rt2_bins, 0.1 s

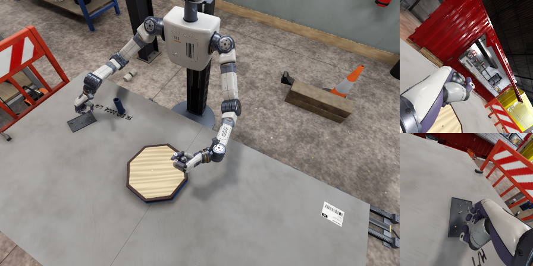R 615 -421 57, 14 11 -98, 63 -77 0, 4, tips 18 33 107, 18 61 108, 7 43 74, -10 40 66, -22 39 60. L 751 217 250, 13 -99 6, -98 -14 -15, 0, tips 37 -65 102, 20 -35 72, 5 -33 72, -9 -29 69, -21 -28 67. Base. Camera 1071 446 1048, -51 -17 -84, -38 92 5

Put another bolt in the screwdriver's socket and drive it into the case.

0 129 124 123 126 128 114 244 128 128 128 128 128 128 128 128 128 128 128 128 128 128 128 128 128 128 128 128 128 255 128 128 128 128 128 128 128 128 128 128 128 127 128 128 128 128 128 128
